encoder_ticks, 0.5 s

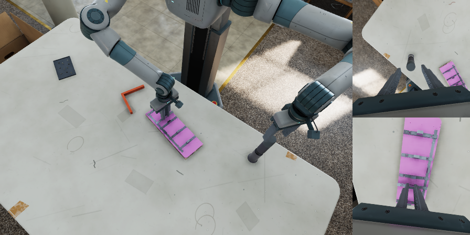R joints 85 -7 -117 91 -96 64 23, 465 150 45, 0 0 -100, 98 -21 0, 17. L joints 89 98 -84 115 -88 94 -112, 376 608 276, 0 0 -100, 79 -61 0, 70. Torso joints 755. Base. Camera 890 501 1056, -39 -26 -88, -60 80 3
3011,1963,718,3078,954,2774,2315,17,3058,3166,1087,3351,1046,3115,779,70,755,0,0,2048

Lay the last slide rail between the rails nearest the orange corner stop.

3005,1964,714,3073,949,2770,2312,0,3058,3166,1087,3351,1046,3115,779,70,755,0,0,2048
